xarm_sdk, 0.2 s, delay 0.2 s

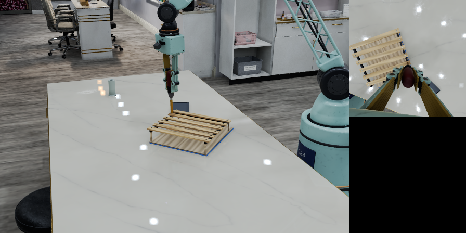R 642 -358 209, -3 -2 -100, 30 -95 1, 32. Base. Camera 1163 1365 786, -27 -88 -38, -95 30 -1
arm.set_servo_cartesian([642.3, -357.5, 208.6, 179.2, 2.1, 17.3])
arm.set_gripper_position(154)
base.move(0.0, 0.0, 0.0)

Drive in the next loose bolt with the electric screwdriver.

arm.set_servo_cartesian([642.5, -357.3, 207.4, 179.4, 1.7, 17.5])
arm.set_gripper_position(71)
